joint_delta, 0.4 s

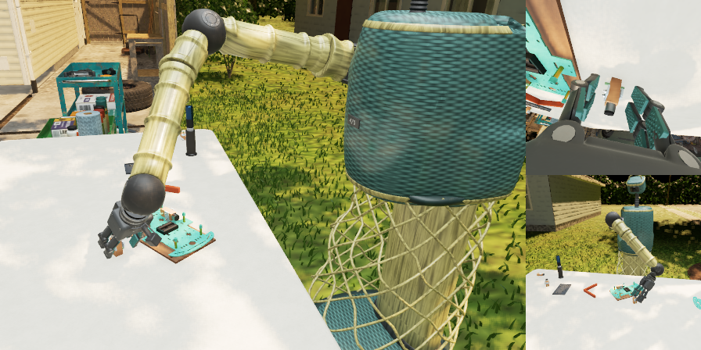R joints 104 -3 44 78 -91 -76 140, 843 33 44, 30 -54 -79, 87 49 0, 56. Torso joints 631. Base. Camera 777 937 599, -29 -87 -40, -95 31 3

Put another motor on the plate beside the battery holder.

R490590571510566570409500
